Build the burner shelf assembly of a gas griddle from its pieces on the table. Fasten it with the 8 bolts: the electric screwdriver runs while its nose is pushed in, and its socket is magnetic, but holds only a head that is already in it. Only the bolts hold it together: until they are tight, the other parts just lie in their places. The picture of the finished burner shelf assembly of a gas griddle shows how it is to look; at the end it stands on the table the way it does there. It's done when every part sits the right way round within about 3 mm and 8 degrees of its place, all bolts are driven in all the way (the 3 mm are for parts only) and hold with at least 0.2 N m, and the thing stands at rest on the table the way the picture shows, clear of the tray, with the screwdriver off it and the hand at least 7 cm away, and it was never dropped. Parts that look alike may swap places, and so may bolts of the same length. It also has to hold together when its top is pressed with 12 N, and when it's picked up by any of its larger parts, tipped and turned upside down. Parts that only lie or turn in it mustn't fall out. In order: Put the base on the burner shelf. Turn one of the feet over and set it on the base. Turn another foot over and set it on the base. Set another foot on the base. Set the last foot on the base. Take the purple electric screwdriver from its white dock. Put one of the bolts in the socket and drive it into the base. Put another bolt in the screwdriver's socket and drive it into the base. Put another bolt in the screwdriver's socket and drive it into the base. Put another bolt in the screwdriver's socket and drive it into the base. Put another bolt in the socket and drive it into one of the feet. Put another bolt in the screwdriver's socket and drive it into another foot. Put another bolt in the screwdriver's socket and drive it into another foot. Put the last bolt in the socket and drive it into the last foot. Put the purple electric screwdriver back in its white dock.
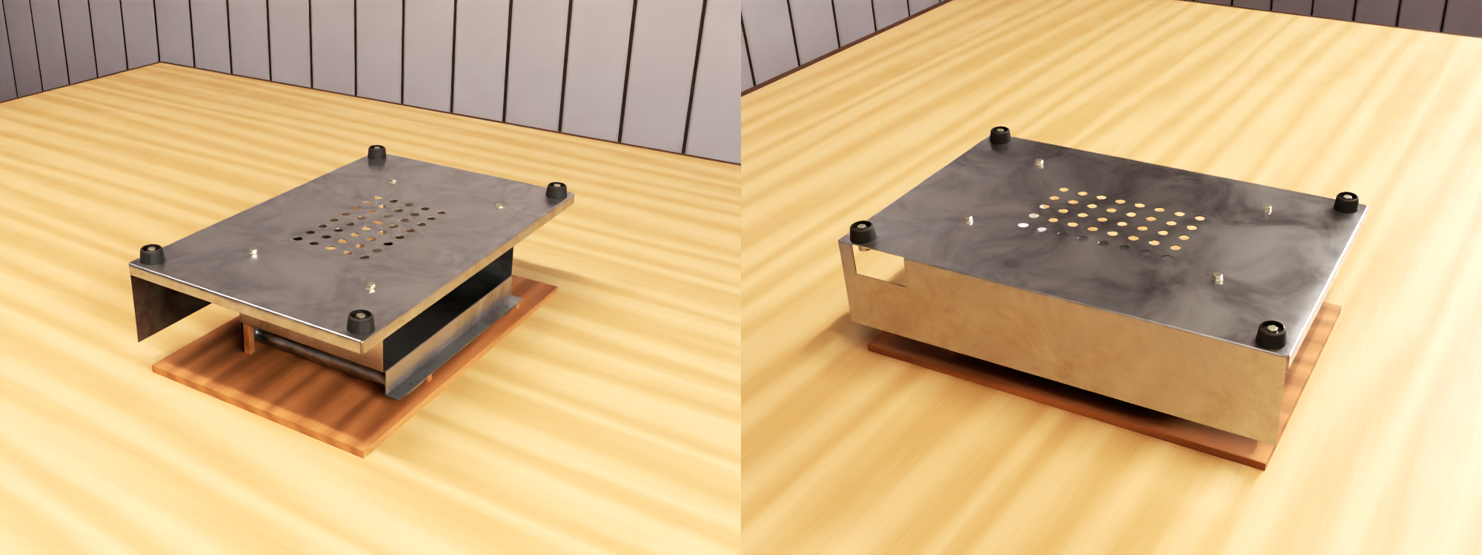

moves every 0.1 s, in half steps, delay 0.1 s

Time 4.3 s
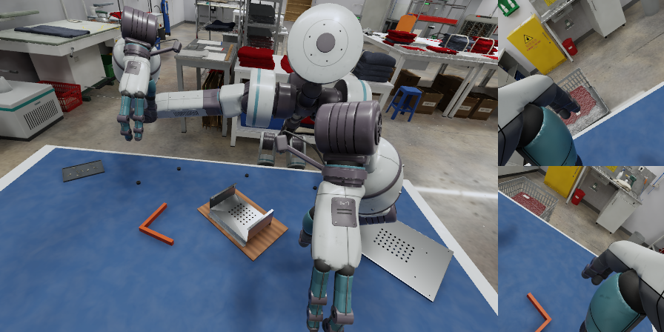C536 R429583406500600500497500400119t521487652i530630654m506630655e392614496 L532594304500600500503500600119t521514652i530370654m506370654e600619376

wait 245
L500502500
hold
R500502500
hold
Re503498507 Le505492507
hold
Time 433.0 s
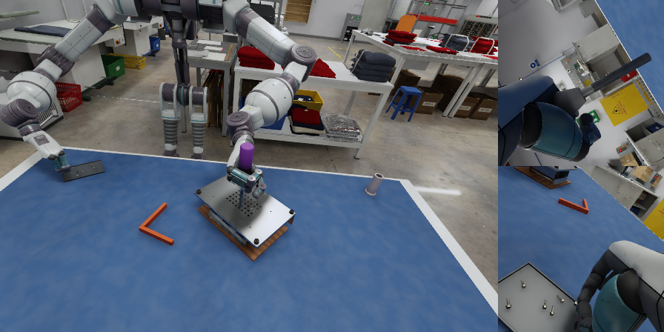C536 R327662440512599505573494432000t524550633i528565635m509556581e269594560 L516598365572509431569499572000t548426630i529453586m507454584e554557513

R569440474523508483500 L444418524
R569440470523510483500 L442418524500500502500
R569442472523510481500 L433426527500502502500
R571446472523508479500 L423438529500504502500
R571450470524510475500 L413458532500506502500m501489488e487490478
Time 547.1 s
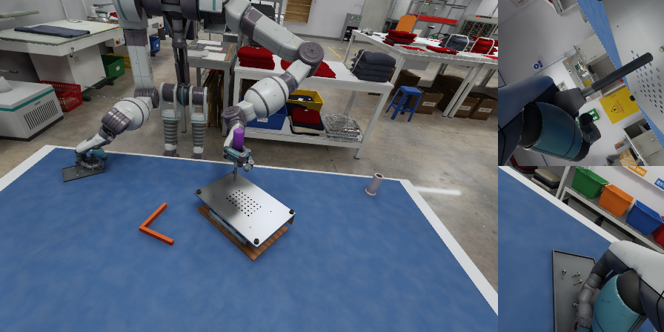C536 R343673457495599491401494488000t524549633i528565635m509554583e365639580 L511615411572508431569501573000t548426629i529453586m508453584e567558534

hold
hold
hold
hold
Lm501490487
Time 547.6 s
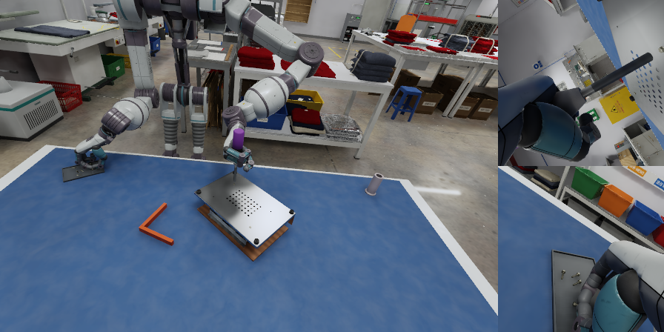C536 R342673457495599491401494488000t524549633i528565635m509554583e364639580 L511615411572508431569501573000t548426629i529453586m508453584e567558534

hold
hold
hold
hold
Lm500489488
hold
hold
Rt500503499
hold
hold
R500502500
hold
hold
hold
hold
Lm500489489
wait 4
R500500500 L496492499
R500494500e484500498 L488478498
R500480500e469500493 L478462497500500502500
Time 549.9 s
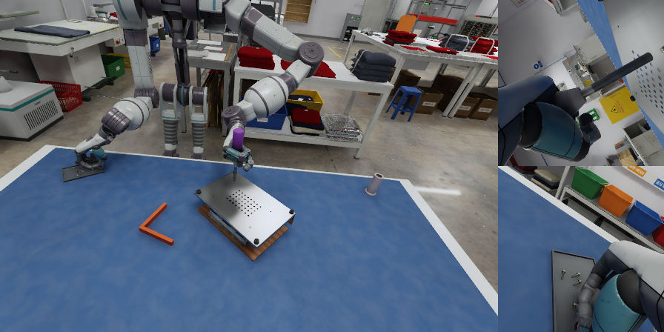C536 R343673457495599491401494488000t524549633i528565636m509554583e365639580 L511614410572508431569501573000t548426629i529453586m508453584e567558534

R496462499e463500489 L470446498e500482488
R505448497498494498500i501497498 L462436497
R522430487491482493500e484500500 L460426494500500502500
R542420478483470489500e465500505 L458422496m500490488
R555422472478462487500e415496504 L458420498
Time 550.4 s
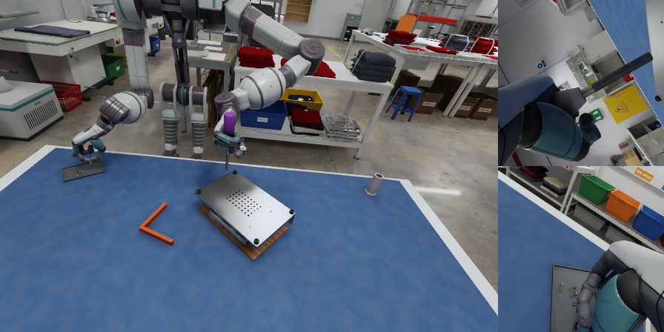C536 R344662456497599488402495482000t524549633i528565636m509554583e358639579 L503601409572507431569502572000t548426629i529453586m508453584e567554531

R559430466474456484500e373488498 L456420496500500502500
R560434464472452482500e387484500 L454420493
R560440462473452478500 L451426493500500502500
R562442461471452474500e450492511 L445432492500502502500
R562448461470454471500 L439446489500504502500
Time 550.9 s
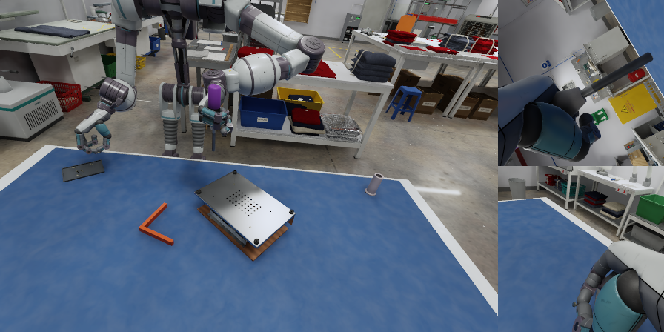C536 R362642445522592468417500444000t524550633i528565635m509554583e336636578 L490579408572506431569503572000t548426629i529453586m508453584e564551525

R560452460470454469500t501503498 L425462485500506502500
R559454458470454467500e442484498 L415478484500508502500e461510448
R555458455473454466500 L412488481500510502500
R555464453475454462500i500498499 L414492481502512500500
R557470454479454461500i500497499 L416496482502512500500
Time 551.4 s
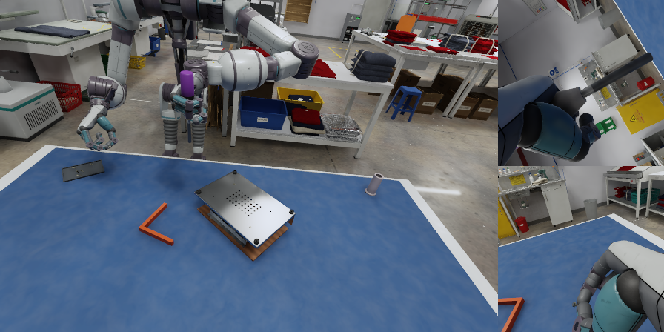C536 R380630434558573465447501415000t524550633i528565635m509554583e323633577 L470572403567506426574504567000t548426629i529453586m508453584e555554513

R555470453484454459500 L417494484500512502500e456510455
R553474455488456460500 L419496484502512502500
R551478455489458462500 L421498485502512502500
R547486456493462463500e469464425 L429502486502510502500
R545490458495466465500 L437504487502508500500
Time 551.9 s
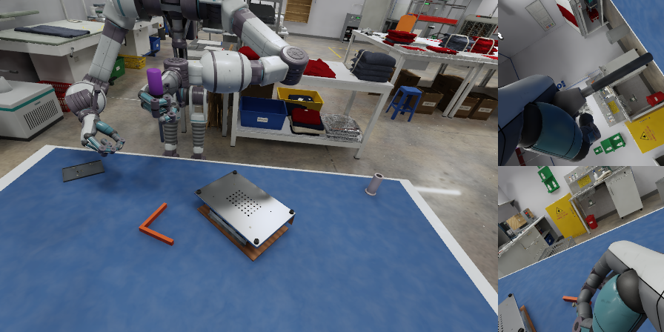C536 R397622424588546488485502401000t524549633i528564635m509554583e306624561 L448571398559506420580504560000t548426629i529453586m508453584e544558501

R548492459499466465500e527488425 L445508488502506500500
R551496457501464466500 L451514491502506502500
R555496455503462464500 L456518494
R555496453505462466500 L465518493e472508482
R552496459505466468500 L470518496
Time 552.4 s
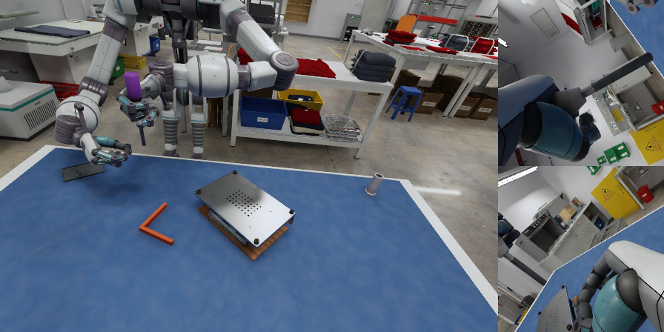C536 R409620416597520515515502401000t524549633i528564635m509554583e316621541 L436574395556506417583504556000t548426629i529453586m508453584e533562494

R545498468504472474500 L478516497
R533498479503480482500 L486510500i501490486
R516494488 L492502503
R504498499
hold
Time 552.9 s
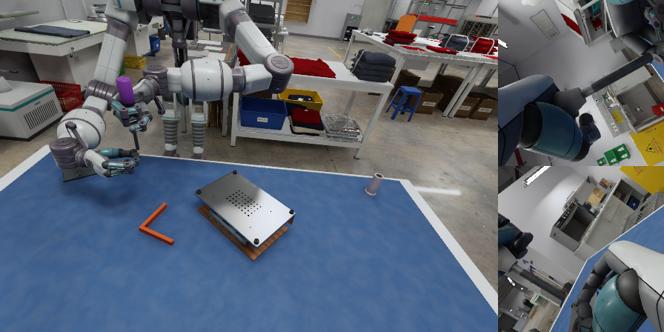C536 R419618409593500537537500407000t524549633i528564635m509554583e334617524 L431577394556506417583504556000t548426629i529453586m507453584e529564492

Li502490485
hold
hold
hold
hold
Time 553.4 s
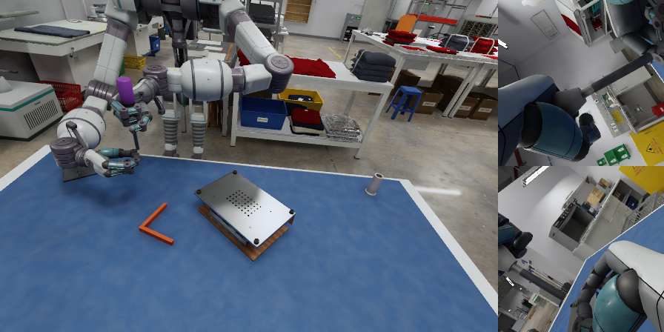C536 R419618409593501537537500407000t524549633i528564635m509554583e333618524 L431578395556506417583504556000t548426629i529453586m507453584e529564492

hold
L500498500
hold
hold
hold
hold
hold
hold
hold
hold
hold
hold
hold
Lm501489488
hold
hold
hold
hold
hold
hold
hold
hold
hold
Li502491485
Lm500490488
hold
hold
hold
hold
hold
hold
hold
hold
hold
hold
hold
hold
hold
hold
Lm500489488
hold
hold
Li501491484
hold
hold
hold
hold
hold
hold
hold
hold
hold
hold
hold
hold
Li502490485
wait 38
R500500500502500500500 L500498502502498500500
R499500504513504506500 L503500507500488500500
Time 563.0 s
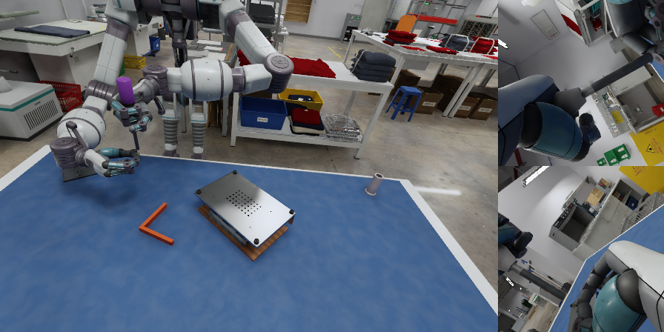C536 R419618409593501537537500407000t524549633i528564635m509554583e333618524 L431578394556506417583504556000t548426629i529453586m508453584e529564492

R497500506525510512500 L506502511500476500500
R495498507530512515500 L504508513502474502500
R493498507528512514500 L500510512502480502500
R497498504517508509500 L501508508500488500500
R500500502
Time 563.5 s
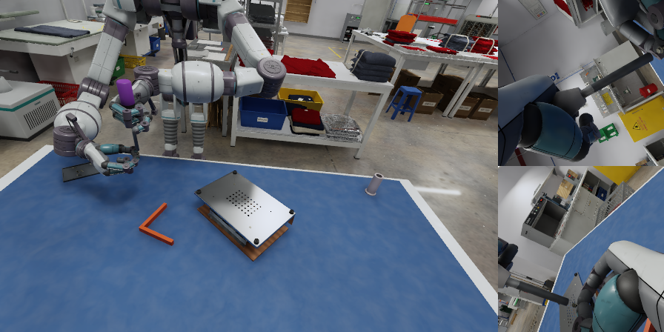C536 R418618410596503529528524407000t524549633i528564635m509554583e324617527 L432579397568506427573504569000t548426629i529453586m508453584e522568490

hold
L502498500502500502500
hold
hold
hold
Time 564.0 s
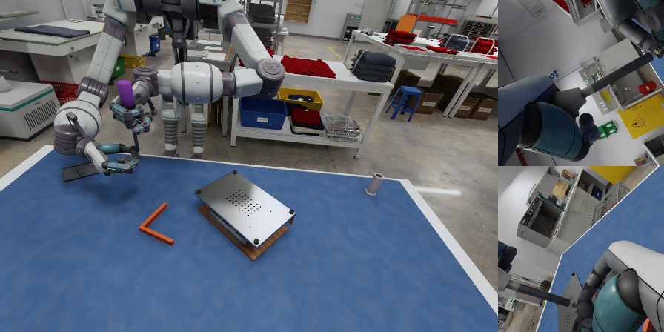C536 R419618410596503529527525407000t524549633i528564635m509554583e323617528 L432580397569506428572504569000t548426629i529453586m508453584e521569489

hold
hold
hold
hold
hold
hold
hold
hold
hold
hold
hold
hold
hold
hold
Li502490485
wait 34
R502498500
R502494500502500502500
R502492500
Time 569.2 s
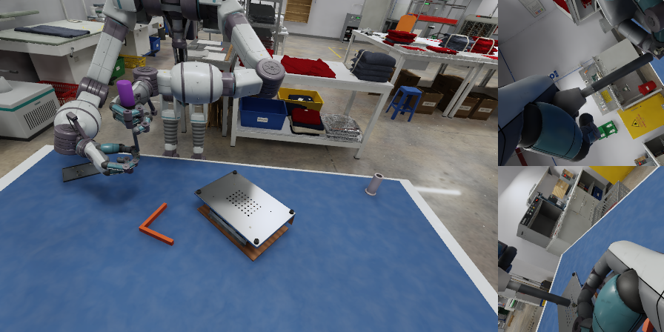C536 R419618410596503529527524407000t524549633i528564635m509554583e323617528 L432580398569506428572504569000t548426629i529453586m508453584e521569489

R500492500
R500496502
hold
R500498500
hold
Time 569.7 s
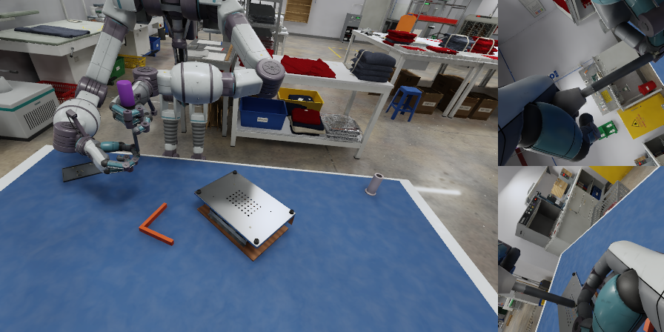C536 R419616410596504529527525407000t524549633i528564635m509554583e322616527 L432580398569505428572504569000t548426629i529453586m508453584e521569489

hold
R500498502
hold
hold
R498500502
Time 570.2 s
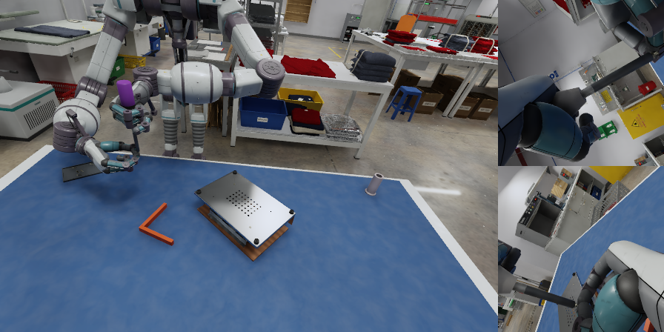C536 R419616410596504529527525407000t524549633i528564635m509554583e322616527 L432580398569506428572504569000t548426629i529453586m508453584e521569489

hold
R498498500
R500498498
R502498498
hold
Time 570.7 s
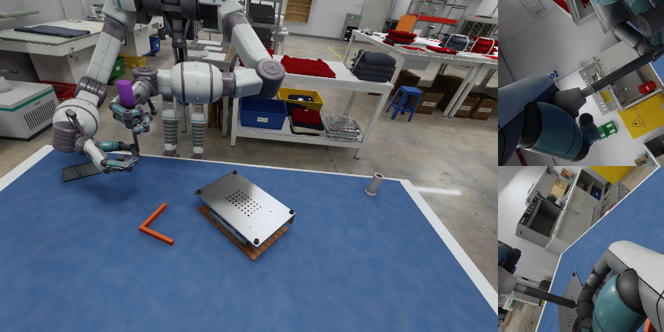C536 R419616410596504529527525407000t524549633i528564635m509554583e321616527 L432580398569506428572504569000t548426629i529453586m508453584e521569489

hold
R500498502i501497498
hold
hold
R500498502 Lm501489489
hold
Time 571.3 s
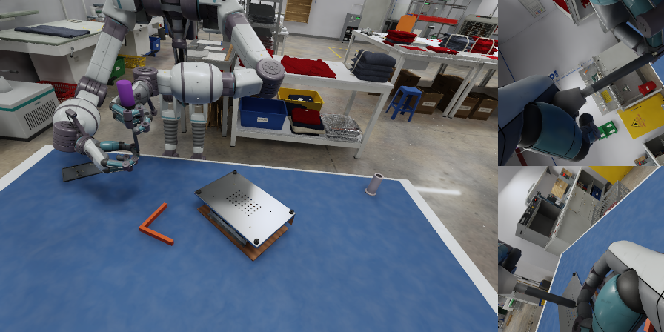C536 R419616410596504529527525407000t524549633i528564635m509554583e322616527 L432580398569506428572504569000t548426629i529453586m508453584e521569489

R500498500
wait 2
R500498500
Lm500490488
R500500500
R500502500
hold
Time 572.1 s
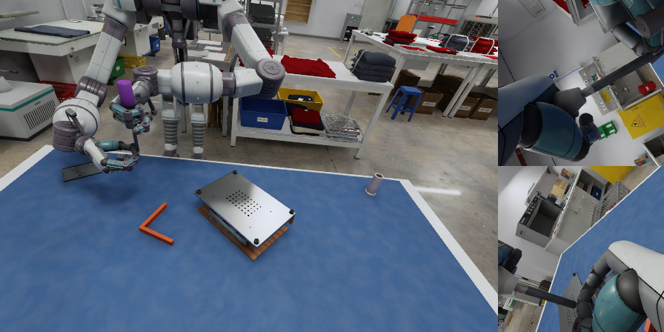C536 R419616410596504529527525407000t524549633i528564635m509554583e321616527 L432580398569506428572504569000t548426629i529453586m508453584e521569489

hold
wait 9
R500502502
hold
hold
R500500500
